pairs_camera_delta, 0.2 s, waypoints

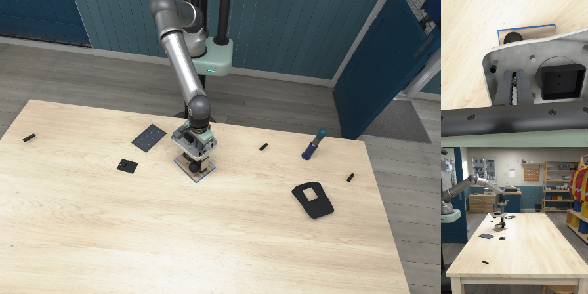R -88 -3 999, -9 56 82, -70 -63 35, 6. Base. Camera 1788, 9 -57 -82

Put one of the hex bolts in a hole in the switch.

position x=-1 y=+1 z=+3 rotation rx=+0.4 ry=+0.2 rz=-0.1 grip=-6 | base forward=+0 left=+0 turn_left=+0.0
